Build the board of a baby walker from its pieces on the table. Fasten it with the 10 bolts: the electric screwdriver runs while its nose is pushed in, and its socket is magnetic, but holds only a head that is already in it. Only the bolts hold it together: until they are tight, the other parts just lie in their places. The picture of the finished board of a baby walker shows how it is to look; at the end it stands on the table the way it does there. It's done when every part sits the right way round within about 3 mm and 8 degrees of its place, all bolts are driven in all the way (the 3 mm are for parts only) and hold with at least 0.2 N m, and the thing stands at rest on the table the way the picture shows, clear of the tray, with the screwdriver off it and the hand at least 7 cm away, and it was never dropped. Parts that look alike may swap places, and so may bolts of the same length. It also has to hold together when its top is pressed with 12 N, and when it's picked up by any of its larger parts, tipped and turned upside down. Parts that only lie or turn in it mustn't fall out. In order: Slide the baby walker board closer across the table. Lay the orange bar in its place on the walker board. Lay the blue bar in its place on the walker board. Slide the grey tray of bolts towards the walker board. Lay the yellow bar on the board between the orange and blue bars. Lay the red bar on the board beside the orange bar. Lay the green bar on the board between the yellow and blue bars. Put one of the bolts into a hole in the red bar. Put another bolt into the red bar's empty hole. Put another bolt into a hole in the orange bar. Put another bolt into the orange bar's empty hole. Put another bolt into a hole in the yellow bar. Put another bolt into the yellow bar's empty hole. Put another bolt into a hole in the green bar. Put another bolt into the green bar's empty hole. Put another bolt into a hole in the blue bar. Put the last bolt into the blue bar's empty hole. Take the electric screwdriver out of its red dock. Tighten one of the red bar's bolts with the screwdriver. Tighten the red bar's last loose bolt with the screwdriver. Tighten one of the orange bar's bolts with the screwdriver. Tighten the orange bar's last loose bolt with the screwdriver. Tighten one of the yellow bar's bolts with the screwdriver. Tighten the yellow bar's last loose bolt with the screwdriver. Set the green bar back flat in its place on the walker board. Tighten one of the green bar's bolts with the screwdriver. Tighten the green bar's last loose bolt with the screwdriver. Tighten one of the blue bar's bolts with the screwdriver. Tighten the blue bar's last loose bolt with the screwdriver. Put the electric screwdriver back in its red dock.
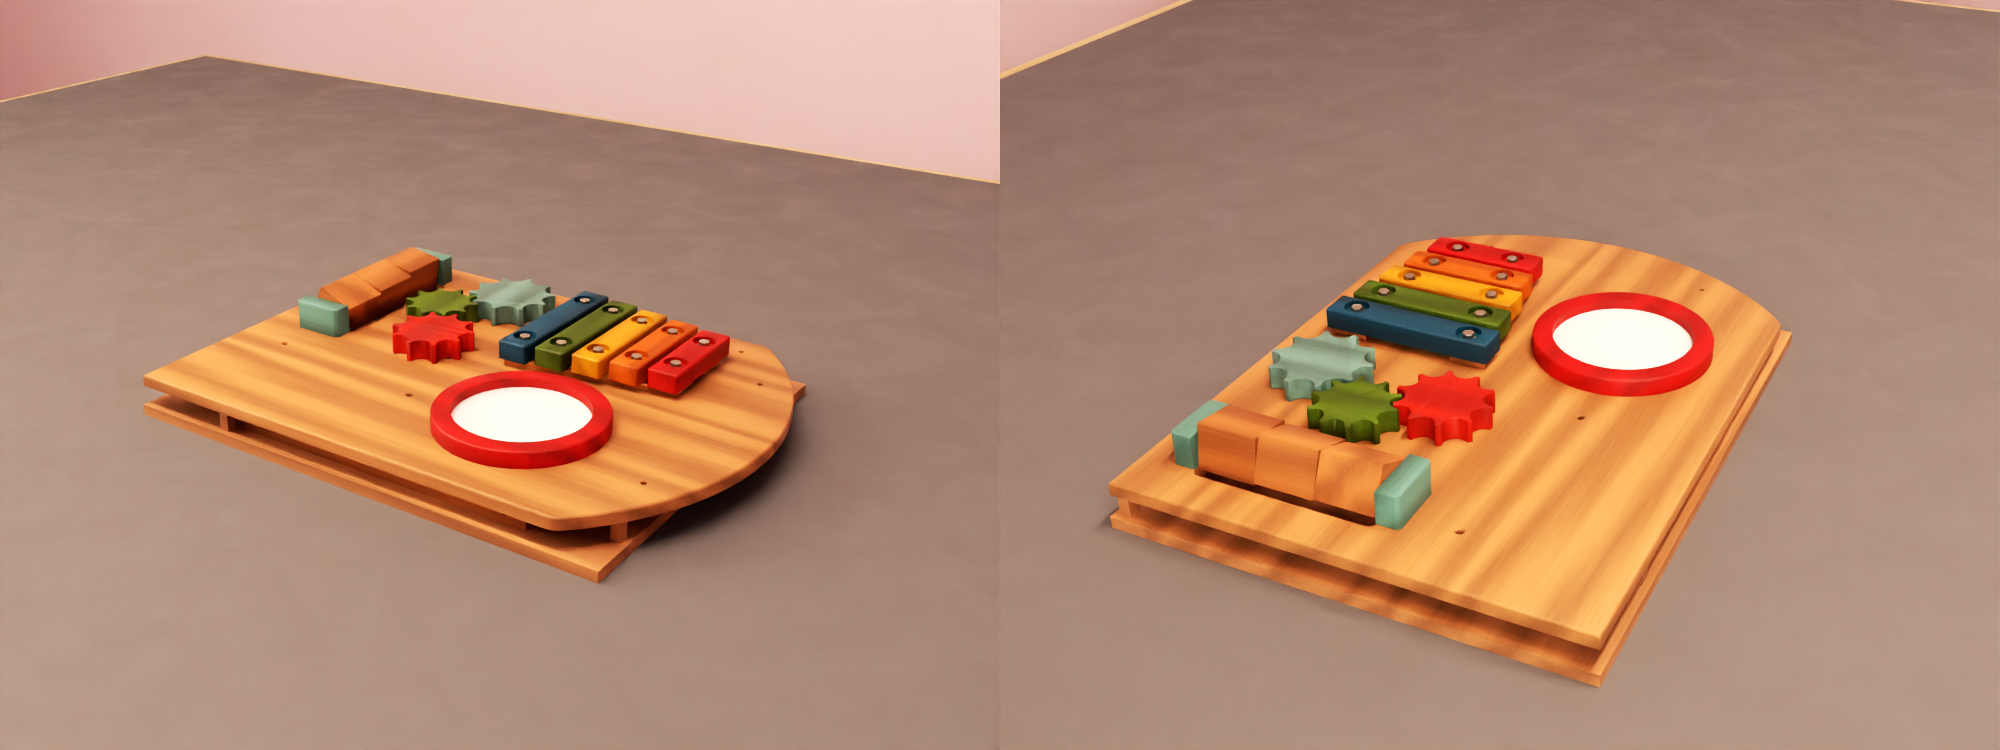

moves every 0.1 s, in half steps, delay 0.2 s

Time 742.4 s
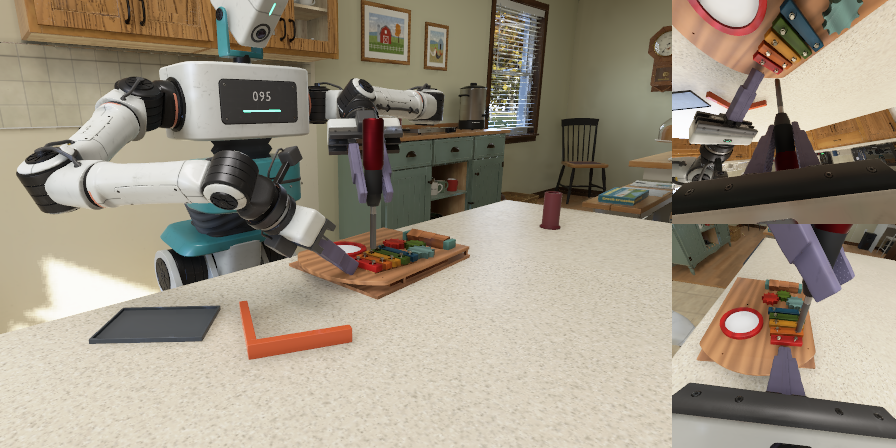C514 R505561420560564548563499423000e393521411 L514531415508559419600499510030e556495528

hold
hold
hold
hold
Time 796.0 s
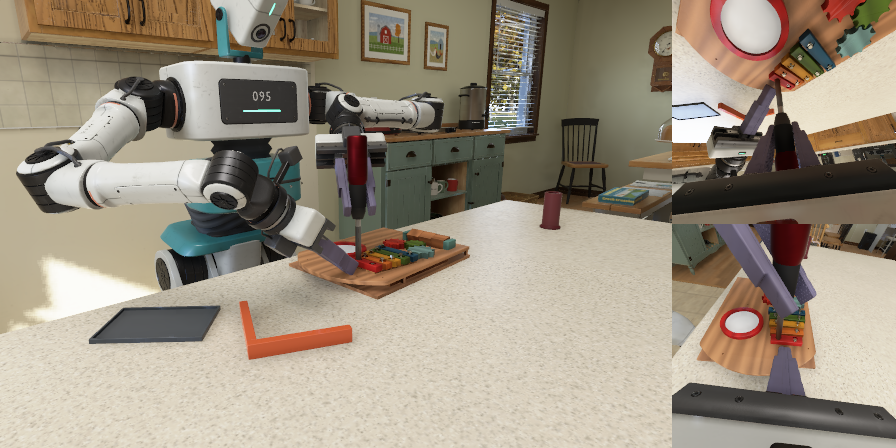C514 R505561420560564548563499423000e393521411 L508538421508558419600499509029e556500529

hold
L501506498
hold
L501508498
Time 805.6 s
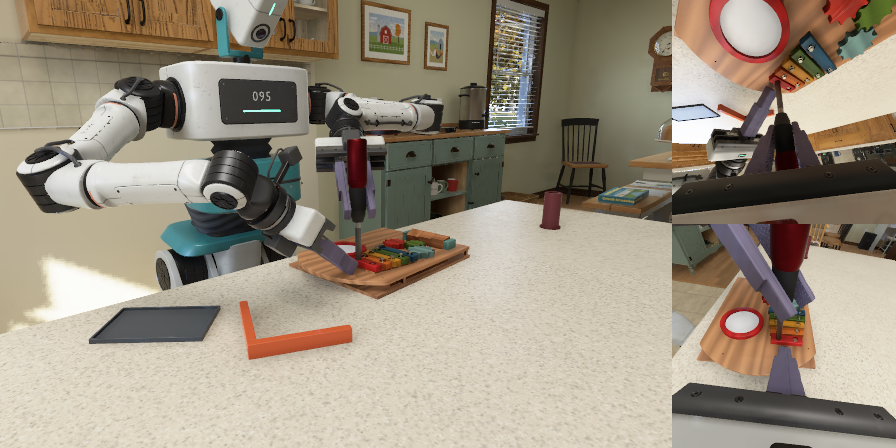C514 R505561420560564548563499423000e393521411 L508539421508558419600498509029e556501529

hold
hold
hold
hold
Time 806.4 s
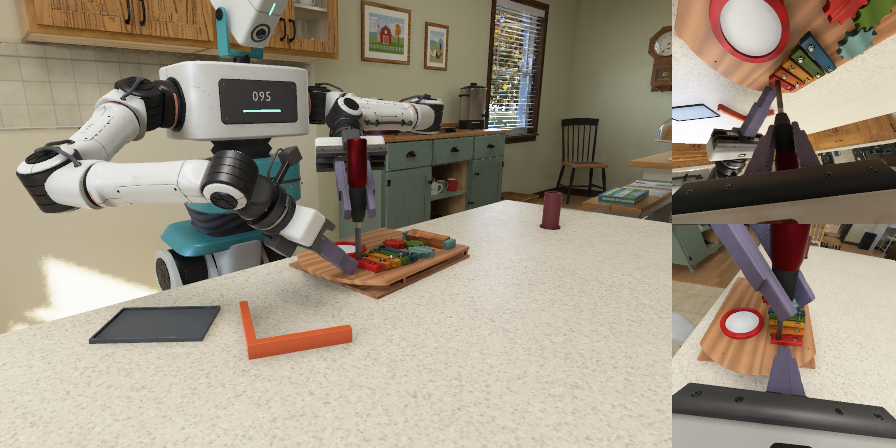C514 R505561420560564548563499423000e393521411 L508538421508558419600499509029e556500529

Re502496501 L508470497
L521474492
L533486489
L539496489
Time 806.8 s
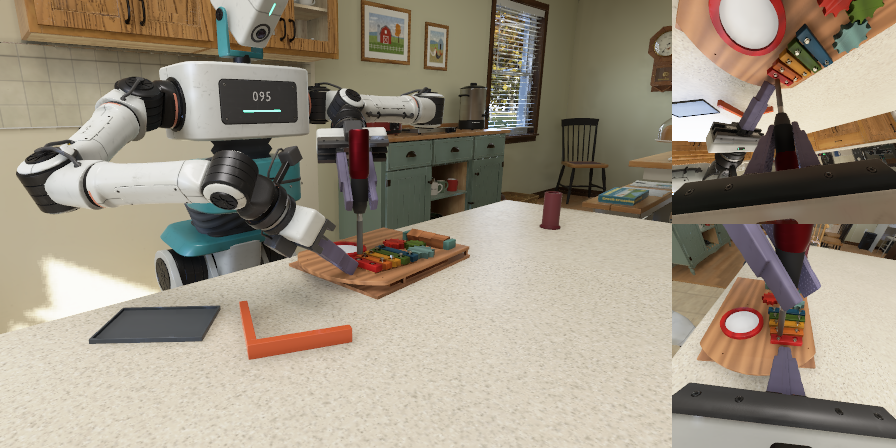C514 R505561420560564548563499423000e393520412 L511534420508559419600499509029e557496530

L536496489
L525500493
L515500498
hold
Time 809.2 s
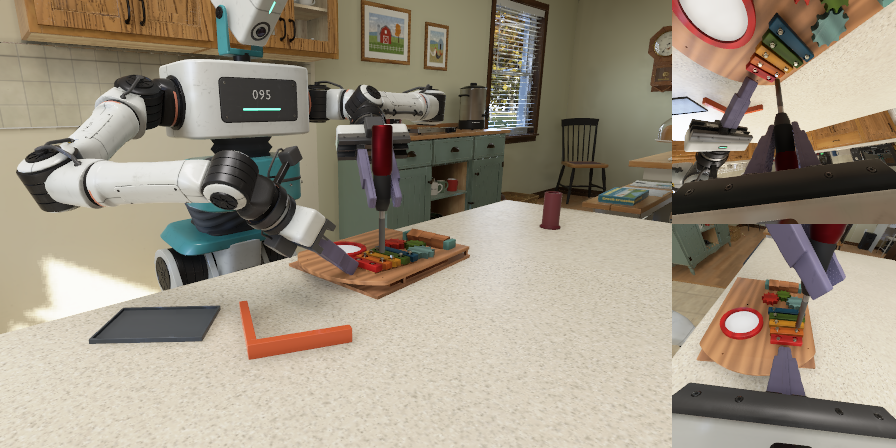C514 R505561420560564548563499423000e393520412 L518534418508558419600499509029e558495533

hold
hold
hold
hold
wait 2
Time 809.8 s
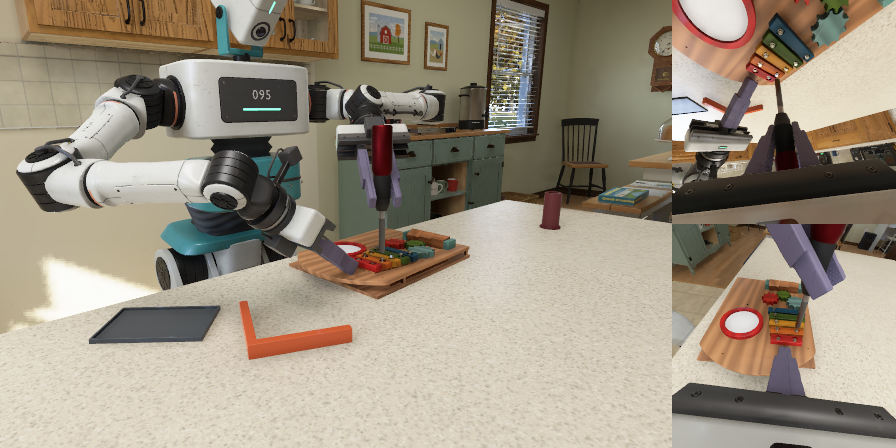C514 R505561420560564548563499423000e393520412 L518534418508558419600499509029e558495533

hold
hold
hold
hold
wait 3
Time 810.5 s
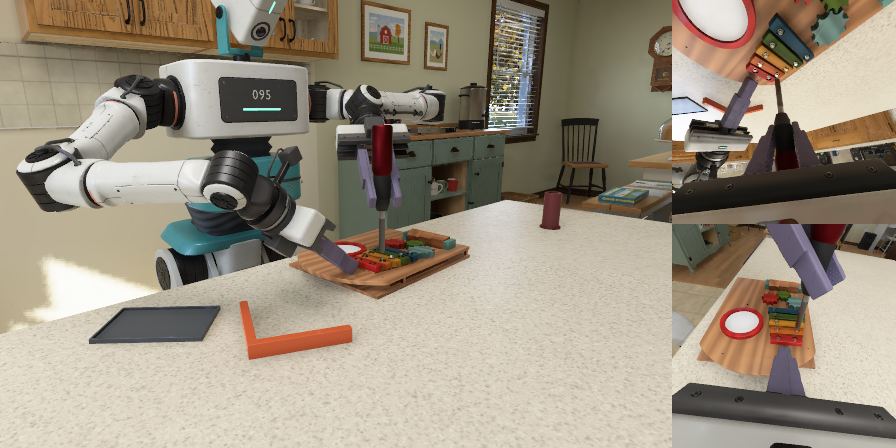C514 R505561420560564548563499423000e393520412 L518534418508558419600499509029e558495533

hold
hold
hold
hold
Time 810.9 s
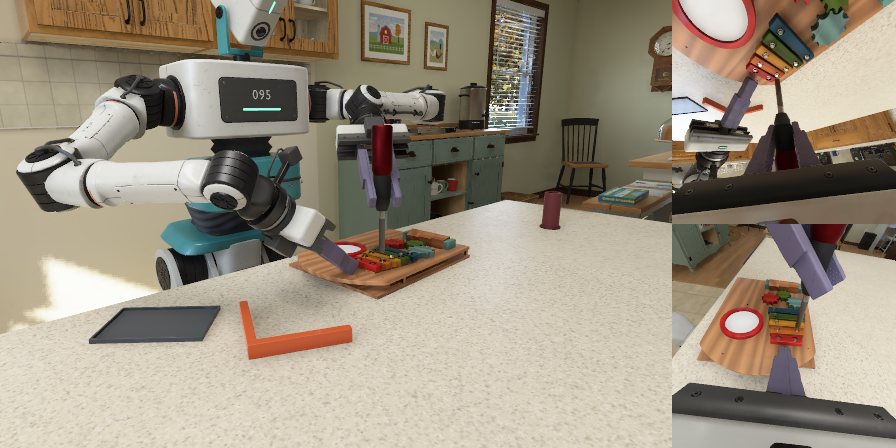C514 R505561420560564548563499423000e393520412 L518534418508558419600499509029e558495533

hold
hold
hold
hold
hold
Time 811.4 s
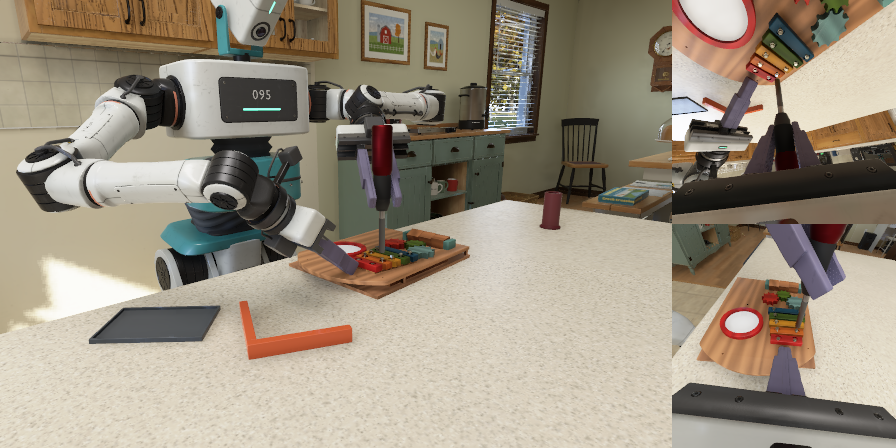C514 R505561420560564548563499423000e393520412 L518534418508558419600499509029e558495533

hold
hold
hold
hold
hold
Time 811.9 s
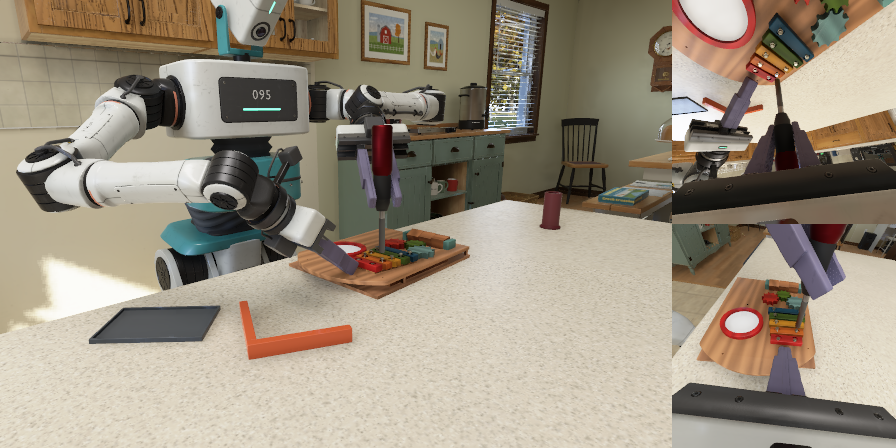C514 R505561420560564548563499423000e393520412 L518534418508558419600499509029e558495533

hold
hold
hold
hold
hold
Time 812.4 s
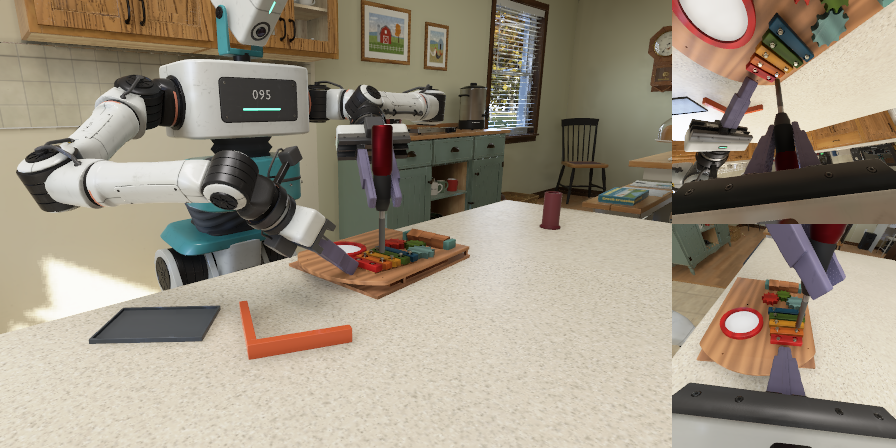C514 R505561420560564548563499423000e393520412 L518534418508558419600499509029e558495533

hold
hold
hold
hold
hold
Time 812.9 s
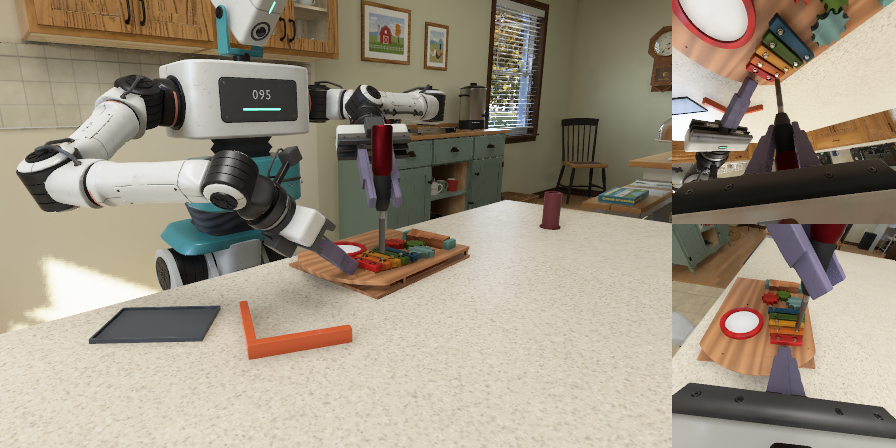C514 R505561420560564548563499423000e393520412 L518534418508558419600499509029e558495533

hold
hold
hold
hold
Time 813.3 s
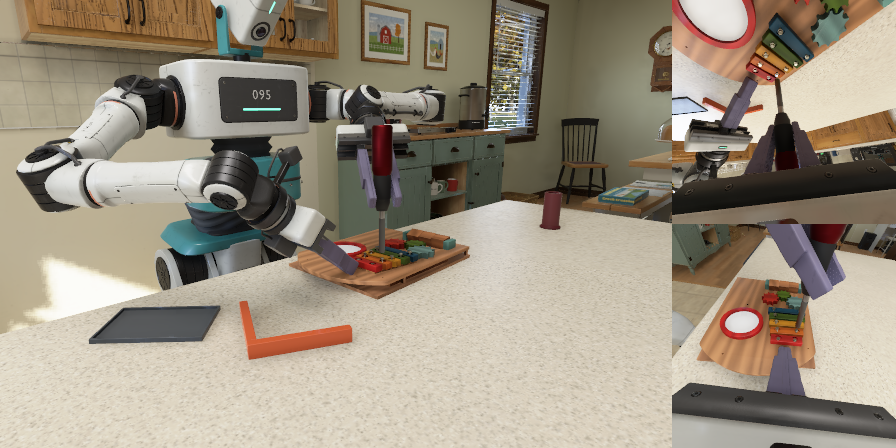C514 R505561420560564548563499423000e393520412 L518534418508558419600499509029e558495533

hold
hold
hold
hold
hold
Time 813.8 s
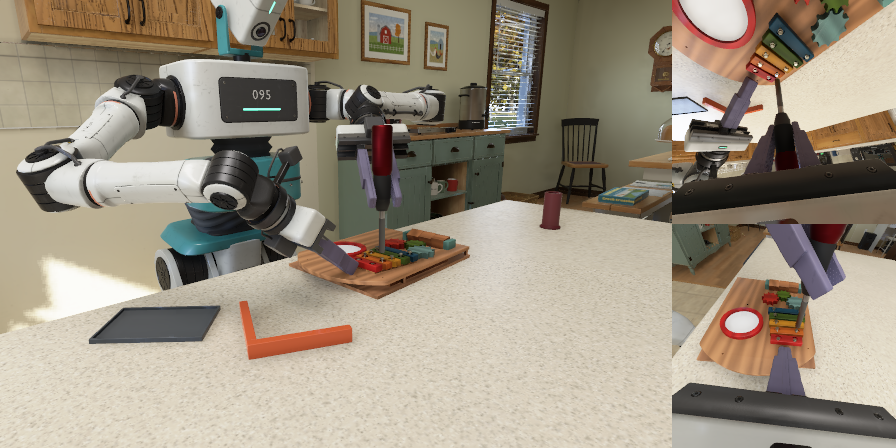C514 R505561420560564548563499423000e393520412 L518534418508558419600499509029e558495533

hold
hold
hold
hold
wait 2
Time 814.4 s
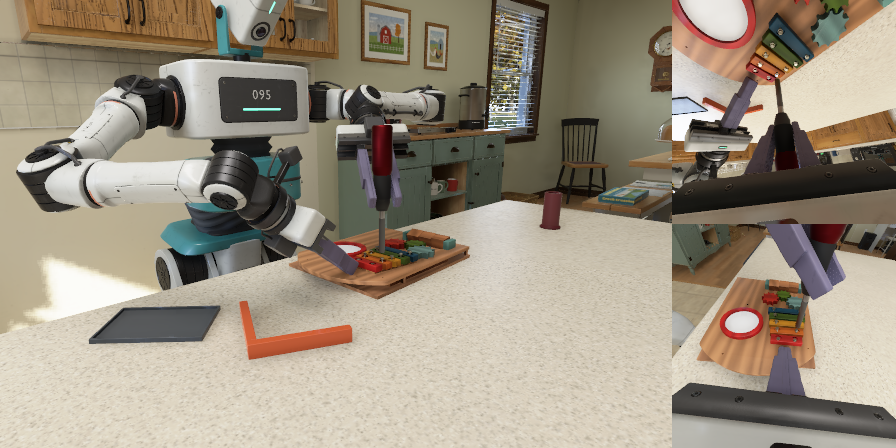C514 R505561420560564548563499423000e393520412 L518534418508558419600499509029e558495533

hold
hold
hold
hold
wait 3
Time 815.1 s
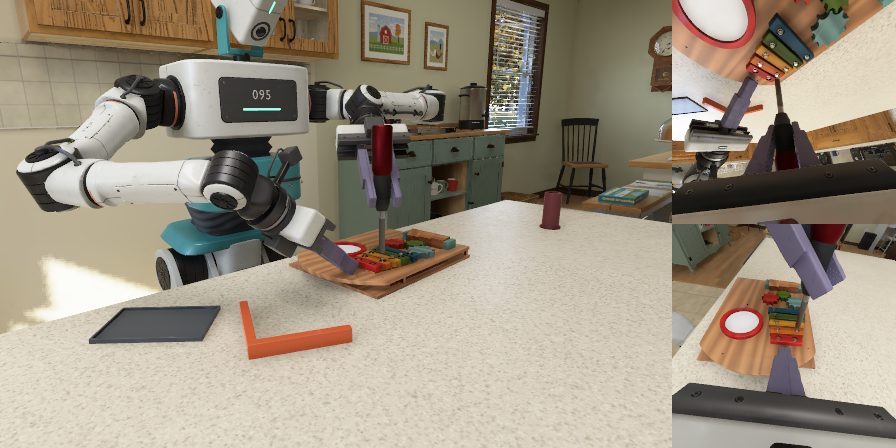C514 R505561420560564548563499423000e393520412 L518534418508558419600499509029e558495533

hold
hold
hold
hold
hold
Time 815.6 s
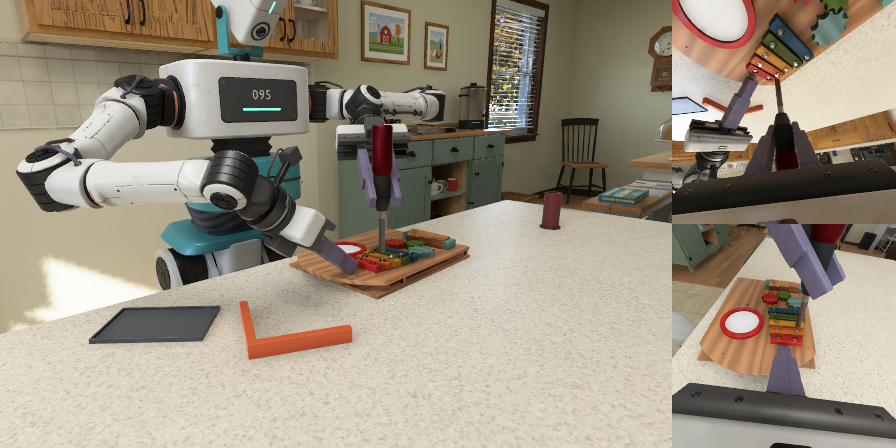C514 R505561420560564548563499423000e393520412 L518534418508558419600499509029e558495533

hold
hold
hold
hold
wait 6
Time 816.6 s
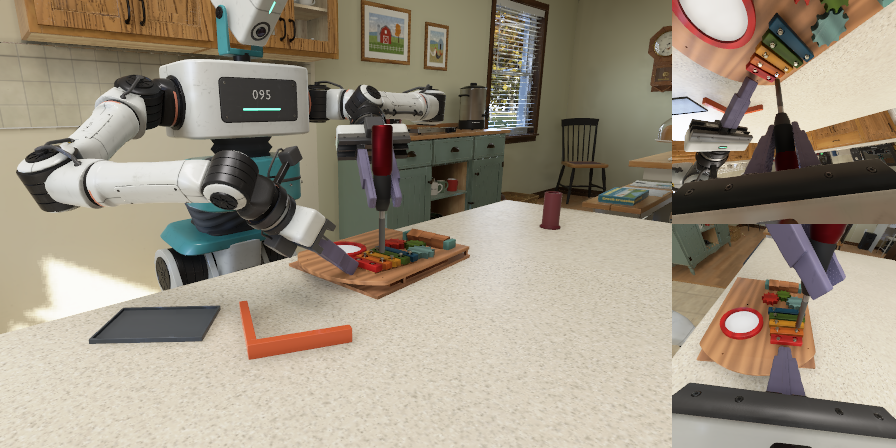C514 R505561420560564548563499423000e393520412 L518534418508558419600499509029e558495533

hold
hold
hold
hold
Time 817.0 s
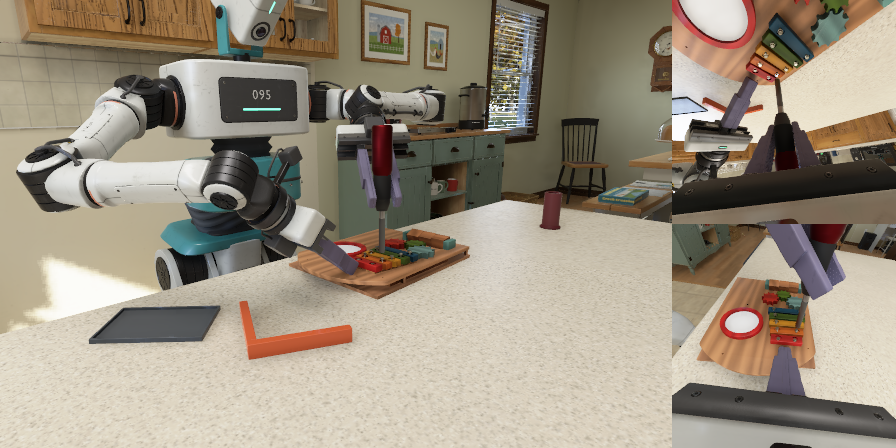C514 R505561420560564548563499423000e393520412 L518534418508558419600499509029e558495533

hold
hold
hold
hold
hold
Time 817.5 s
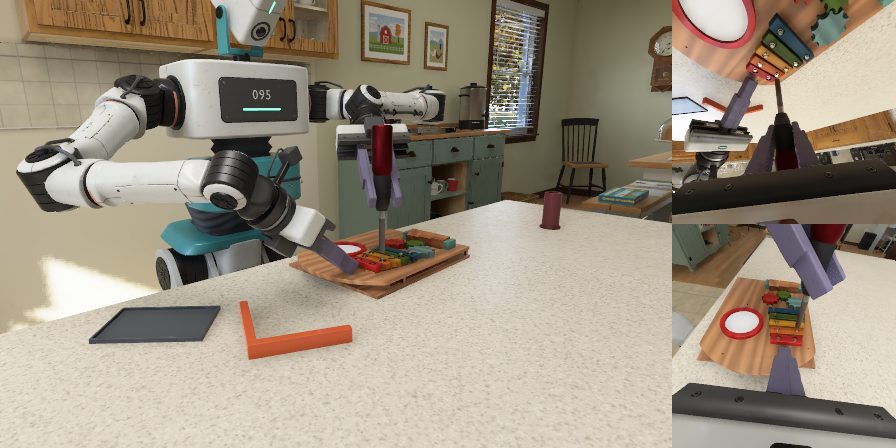C514 R505561420560564548563499423000e393520412 L518534418508558419600499509029e558495533

hold
hold
hold
hold
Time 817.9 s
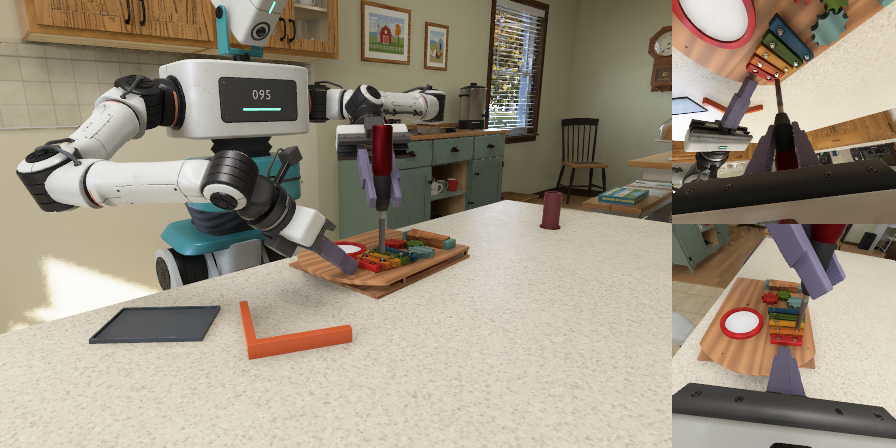C514 R505561420560564548563499423000e393520412 L518534418508558419600499509029e558495533

hold
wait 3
L500500500
L500506500
L498510499
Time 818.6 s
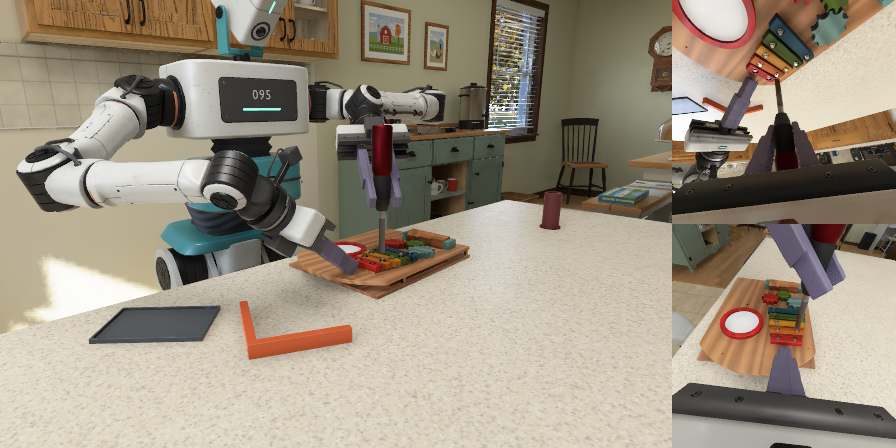C514 R505561420560564548563499423000e393520412 L518534418508558419600499509029e558495533

L498510499
L500508500
hold
L503502500
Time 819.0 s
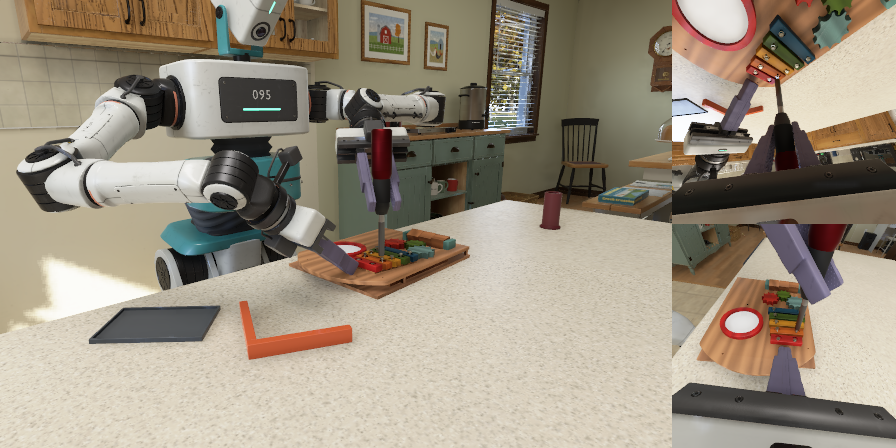C514 R505561420560564548563499423000e393520412 L518536418508558419600499509029e558496533

L503502500
L503504500
hold
L503500500
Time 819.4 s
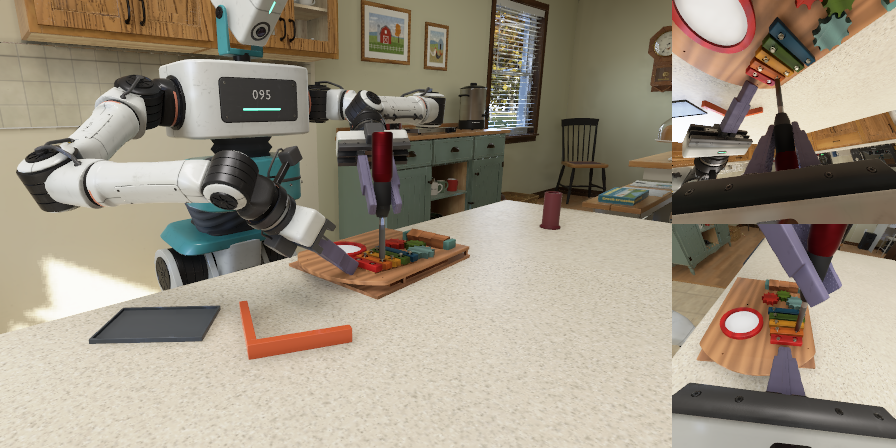C514 R505561420560564548563499423000e393520412 L518537418508558419600499509029e558497533

L503500500
L504502498
L501504498
L501506498
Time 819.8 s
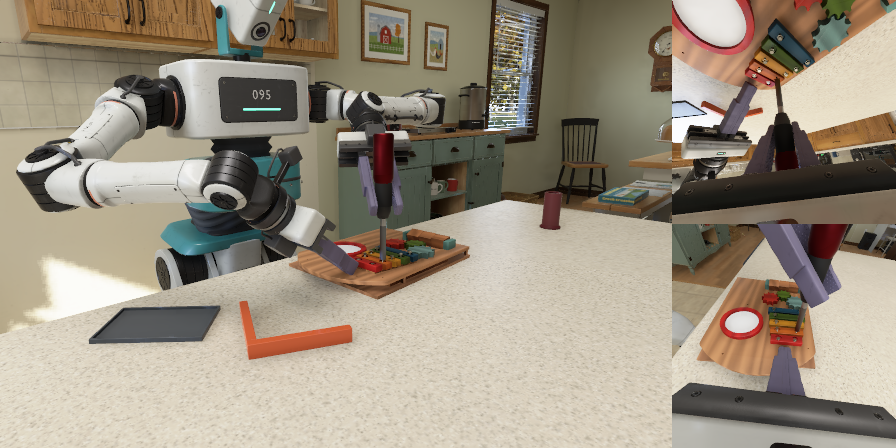C514 R505561420560564548563499423000e393520412 L519537418508558419600499509029e558497533

hold
hold
hold
L500506500
